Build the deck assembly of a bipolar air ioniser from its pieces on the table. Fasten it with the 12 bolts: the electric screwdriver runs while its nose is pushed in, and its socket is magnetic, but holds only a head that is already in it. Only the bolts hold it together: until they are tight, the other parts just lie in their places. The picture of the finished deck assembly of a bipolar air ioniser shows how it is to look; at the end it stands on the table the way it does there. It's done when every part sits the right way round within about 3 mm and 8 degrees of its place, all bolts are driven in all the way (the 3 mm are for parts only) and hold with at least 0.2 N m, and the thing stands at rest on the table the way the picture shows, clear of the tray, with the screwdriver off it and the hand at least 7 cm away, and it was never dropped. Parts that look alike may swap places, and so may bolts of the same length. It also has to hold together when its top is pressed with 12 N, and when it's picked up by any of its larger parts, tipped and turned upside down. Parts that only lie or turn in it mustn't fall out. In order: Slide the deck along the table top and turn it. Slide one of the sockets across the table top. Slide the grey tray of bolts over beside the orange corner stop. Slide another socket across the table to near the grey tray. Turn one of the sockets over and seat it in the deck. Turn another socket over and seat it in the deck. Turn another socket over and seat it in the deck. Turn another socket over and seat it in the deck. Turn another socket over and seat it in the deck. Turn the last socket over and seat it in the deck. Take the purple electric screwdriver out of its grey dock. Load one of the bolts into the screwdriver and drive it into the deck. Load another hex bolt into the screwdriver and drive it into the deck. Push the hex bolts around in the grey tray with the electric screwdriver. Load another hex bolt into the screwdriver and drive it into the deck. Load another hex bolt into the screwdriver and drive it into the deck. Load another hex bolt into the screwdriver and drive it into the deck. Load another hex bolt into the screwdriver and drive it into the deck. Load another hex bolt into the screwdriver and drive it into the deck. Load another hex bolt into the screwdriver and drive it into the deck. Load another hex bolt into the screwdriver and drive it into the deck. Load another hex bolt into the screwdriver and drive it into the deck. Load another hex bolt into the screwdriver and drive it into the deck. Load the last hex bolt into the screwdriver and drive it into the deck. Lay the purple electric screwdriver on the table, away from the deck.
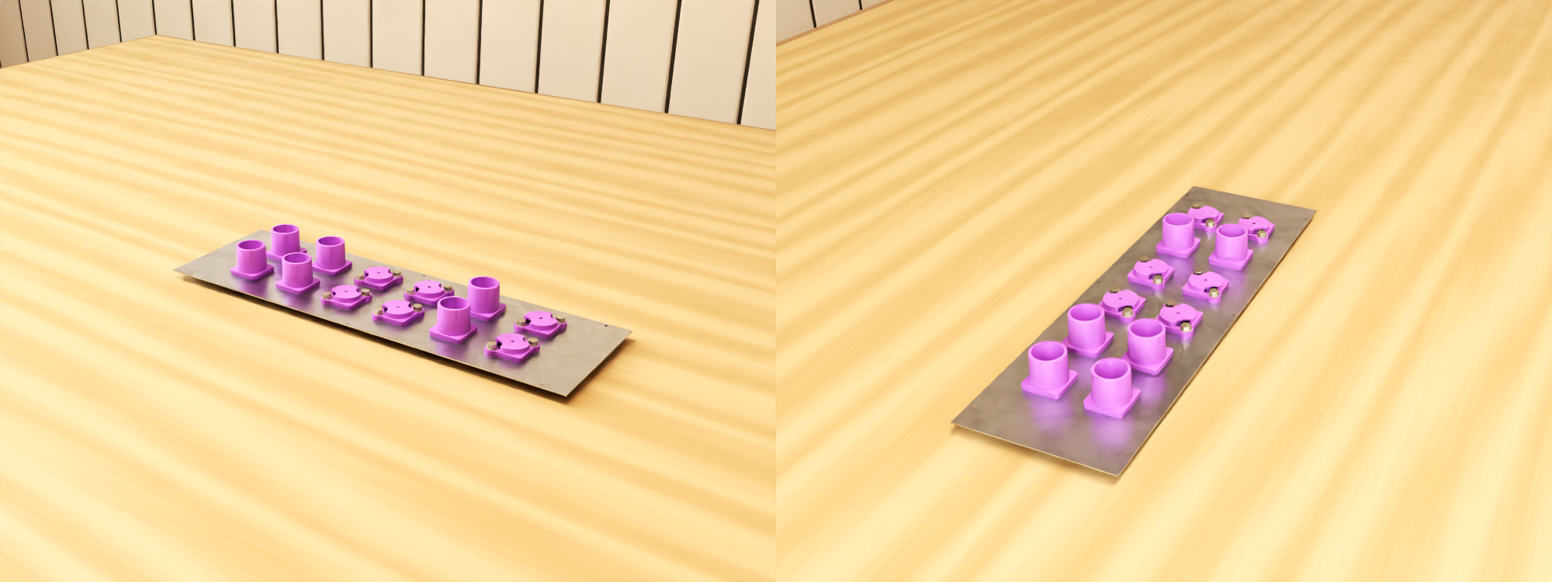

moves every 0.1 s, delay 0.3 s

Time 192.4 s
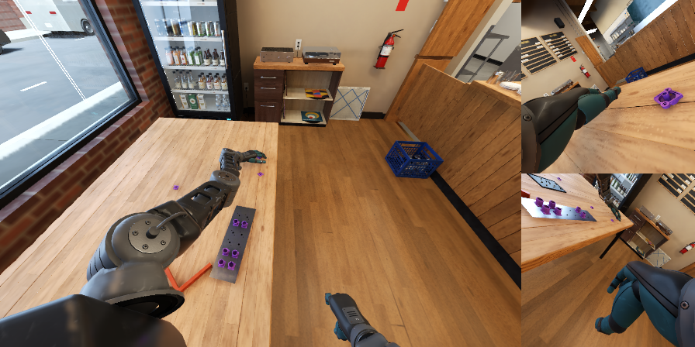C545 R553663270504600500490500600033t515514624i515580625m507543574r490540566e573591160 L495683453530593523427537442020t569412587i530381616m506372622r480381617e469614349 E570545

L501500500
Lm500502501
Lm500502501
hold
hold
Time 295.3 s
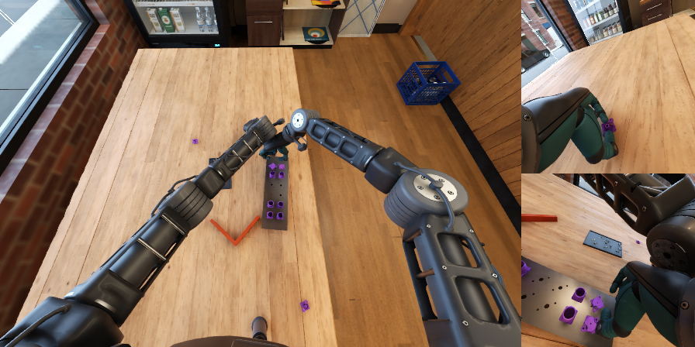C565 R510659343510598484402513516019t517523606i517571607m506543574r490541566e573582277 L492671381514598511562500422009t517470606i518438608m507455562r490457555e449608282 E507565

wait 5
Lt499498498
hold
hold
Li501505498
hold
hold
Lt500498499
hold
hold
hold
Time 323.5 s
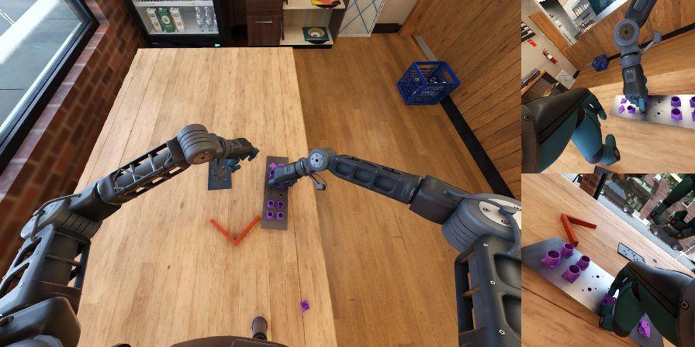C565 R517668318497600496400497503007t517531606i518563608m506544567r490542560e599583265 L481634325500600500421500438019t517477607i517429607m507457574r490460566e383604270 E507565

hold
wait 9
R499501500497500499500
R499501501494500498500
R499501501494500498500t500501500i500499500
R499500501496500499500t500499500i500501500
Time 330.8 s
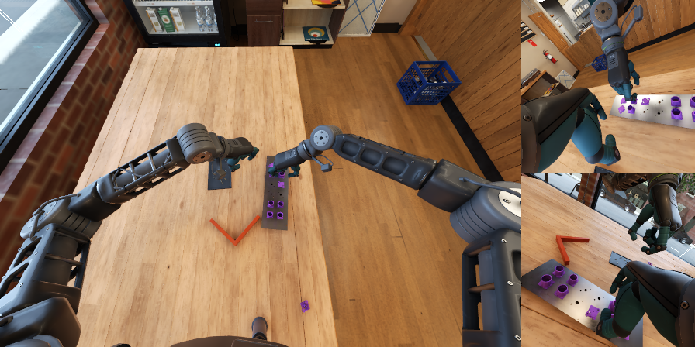C565 R520652317500599487400500503019t517523607i517571608m506543574r490540566e602576263 L485635321500600500421500439019t517477607i517429607m507457574r490460566e387605266 E507565

B500500479
B500500464
B500500458
B500500465
R499500500 B500500482
hold
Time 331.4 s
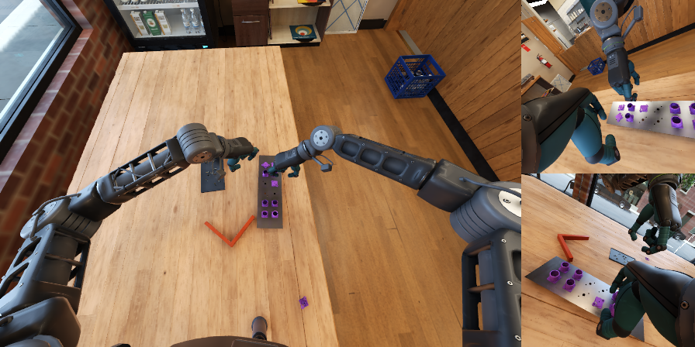C565 R525653315499599488400500506019t517523607i517571608m506543574r490540566e605577259 L490636320500600500419500441019t517477607i517429607m507457574r490460566e390606268 E507565

hold
hold
hold
hold
hold
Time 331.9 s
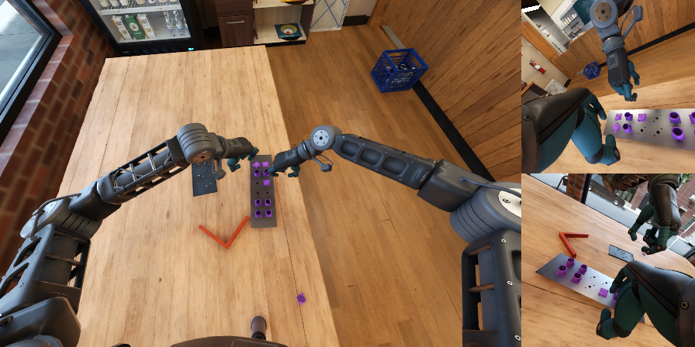C565 R522654319499599487400500504019t517523607i517571608m506543574r490540566e604578265 L487636323500600500421500439019t517477607i517429607m507457574r490460566e389607269 E507565

hold
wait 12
R500499500 L497500502
R500495500 L483503510501503500500
R500492500 L467507518502505501500
R500494500 L457508523502506501500
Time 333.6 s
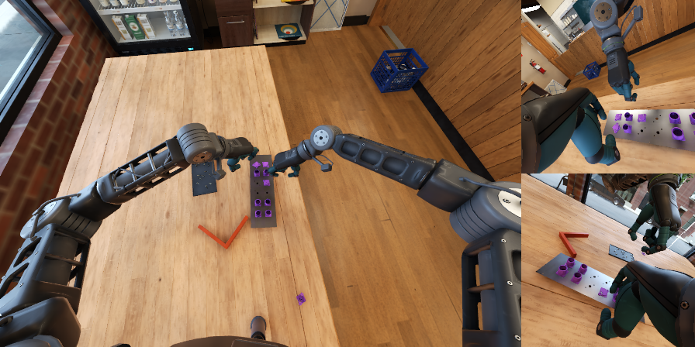C565 R523654319499599487400500504019t517523607i517571608m506543574r490540566e604578265 L487636323500600500421500439019t517477607i517429607m507457574r490460566e389606269 E507565

L455509525502507501500
L454509526502508501500
L454510527502507501500
L455511527502507501500
L457512527502507501500
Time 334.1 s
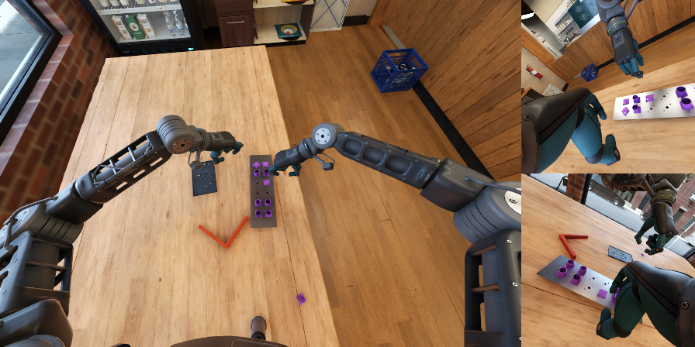C565 R523651319499599488400500504019t517523607i517571608m506543574r490540566e605577264 L468640334499600503415501448019t517477607i517429608m507457574r490460566e379602263 E507565

L457513526502507501500
L457514525502507501500
L456516525502507501500
L456517525502507501500
L456517525502507502500
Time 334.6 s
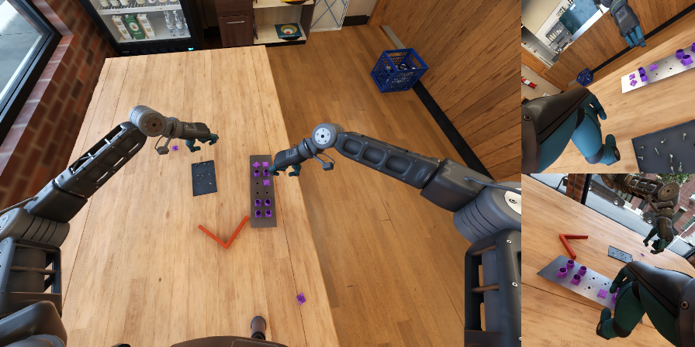C565 R523651319499599487400500504019t517523607i517571608m506543574r490540566e605577264 L444647349498600507409501460019t517477607i517429608m507457574r490460566e378601261 E507565

L456517525503507502500
L457518526503507501500
L458518526502507501500
L463517522502506502500
L469514517502505502500
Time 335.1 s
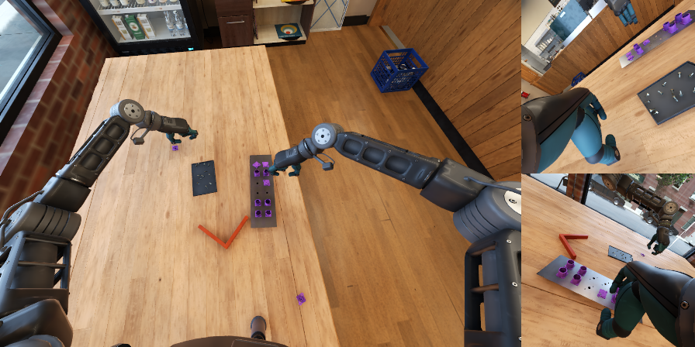C565 R523652319500599487400500504019t517523607i517571608m506543574r490540566e605577264 L420656363498599511404501472019t517477607i517429607m507457574r490460566e385602268 E507565

L481509509
hold
hold
hold
hold
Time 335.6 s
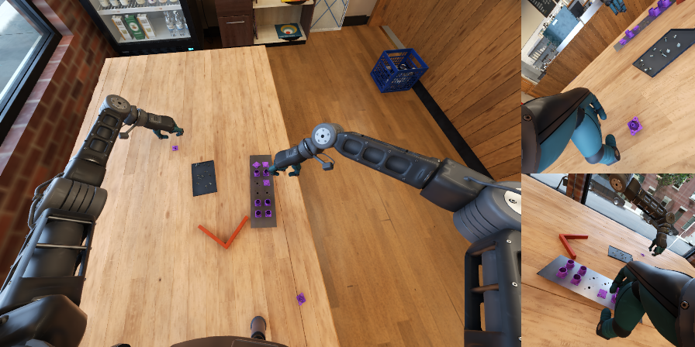C565 R523651319500599488400500504019t517523607i517571608m506543574r490540566e605577264 L405663372498599514402501481019t517477607i517429607m507457574r490460566e396598279 E507565

hold
hold
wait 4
L500502498
L501506489500501500500
L502511480
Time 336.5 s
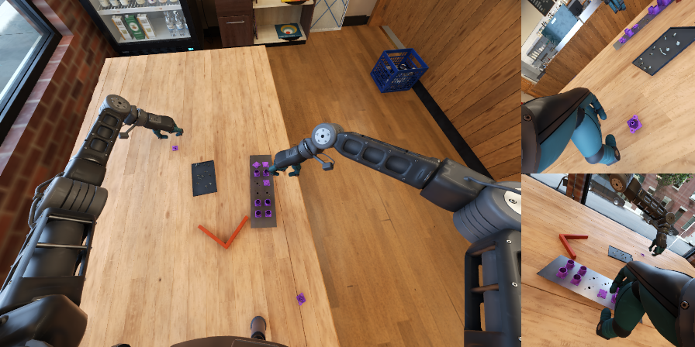C565 R523652319499599487400500504019t517523607i517571608m506543574r490540566e605577264 L405663372497599514402500480019t517477607i517429607m507457574r490460566e396598279 E507565

R499500499 L502515477e477511476
L503516482
L502515492
L501512498
L500507500
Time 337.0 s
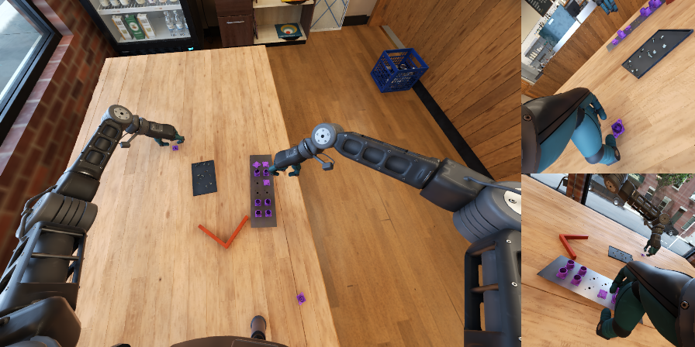C565 R522652319499599487400500504019t517523607i517571608m506543574r490540566e604577265 L406669364497599514402499481019t517477607i517429607m507457574r490460566e387604269 E507565

hold
L500500500500501500500
hold
hold
hold
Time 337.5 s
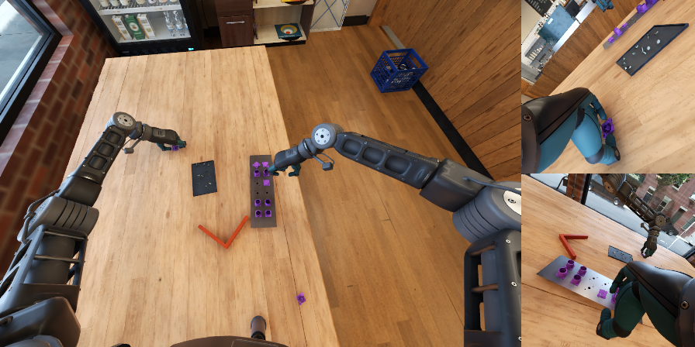C565 R523652319499599487400500504019t517523607i517571608m506543574r490540566e604577264 L406673363497599514402500482019t517477607i517429607m507457574r490460566e388605269 E507565

hold
L500501500
hold
L500502500t500499500i500501500
Lt500488500i501512501
Li501512501
Lt500495500i500501500
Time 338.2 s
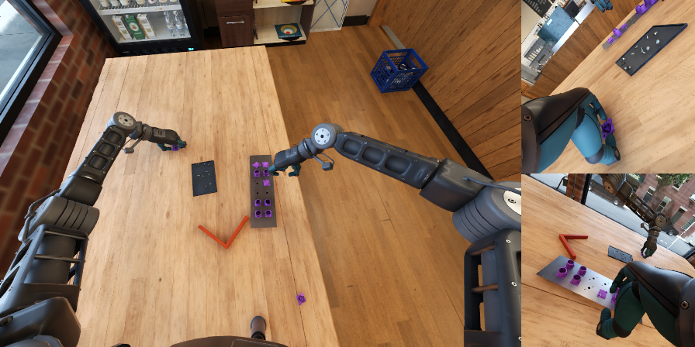C565 R523652319499599487400500504019t517523607i517571608m506543574r490540566e604577264 L406673363497599514402500482019t517477607i517429608m507457574r490460566e388605269 E507565

Lt500500498i500500498m500500499r500500499
Lt501499497i501502497m500500497r500500497
hold
Lt501497499i501504499m500500497r500500497
Li500504499m500500497r500500497
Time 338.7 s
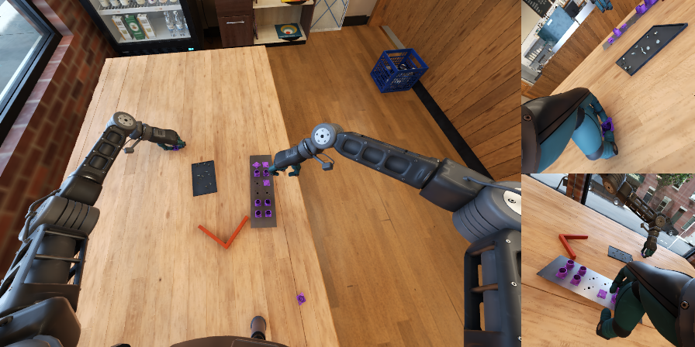C565 R523652319499599487400500504019t517523607i517571608m506543574r490540566e604577264 L406673363498599514402500482009t517470606i518435607m507457573r490460565e388605269 E507565

L500501500t500497499m500500497
Lt500496499i500504499m500500497r500500497
L500502499m500500497
Lm500500497r500499497
Lm500500497
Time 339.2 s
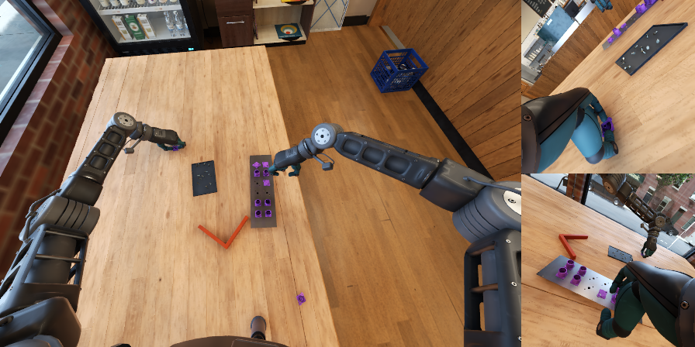C565 R523652319499599487400500504019t517523607i517571608m506543574r490540566e604577264 L406673363497599514402500482008t518469606i518436607m507457568r490460560e389605269 E507565

Lm500499498
Lm500499498r500499499
Lm500499499
Lm500499499r500499499
Le512518498
hold
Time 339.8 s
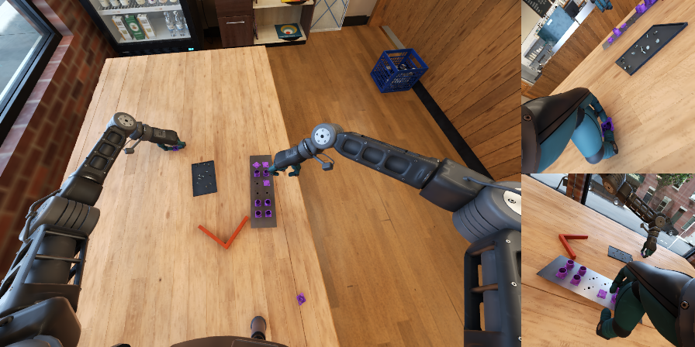C565 R523652319499599487400500504019t517523607i517571608m506543574r490540566e604577264 L406673363498599514402500482008t518469606i518436607m507456563r490458556e388605269 E507565

hold
hold
L500501499
L501488499
L504473498500499500500
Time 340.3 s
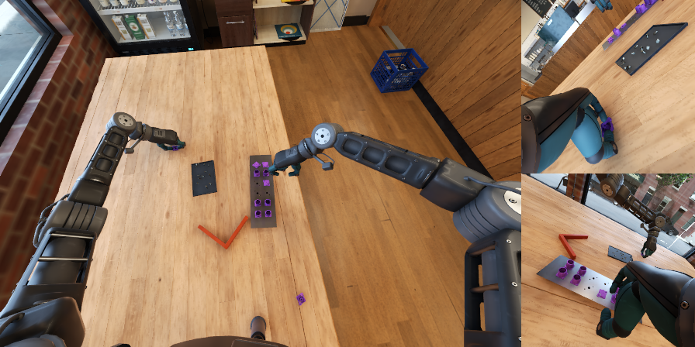C565 R522651319499599488400500504019t517523607i517571608m506543574r490540566e604577264 L406673363498599514402500482009t517469606i518436607m507455563r490457556e391609269 E507565

R500500500 L516469493499497500500i501505499
L532477486498495499500
L544487480498494499500
L548493478498493499500
L548495478498493498500
